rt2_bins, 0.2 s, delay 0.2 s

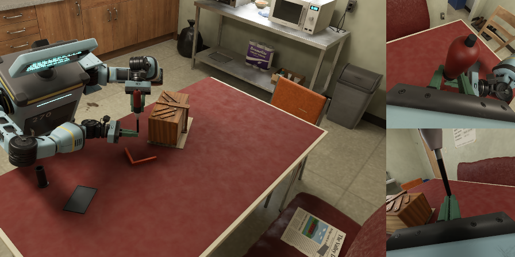R 512 192 223, 68 73 -11, 73 -68 0, 2. L 519 200 360, 54 -50 -67, -68 -73 0, 33. Base. Camera 1482 -586 1174, -51 63 -59, 73 68 8

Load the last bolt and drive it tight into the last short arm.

0 128 128 128 128 128 128 255 128 128 128 128 128 128 203 128 128 128
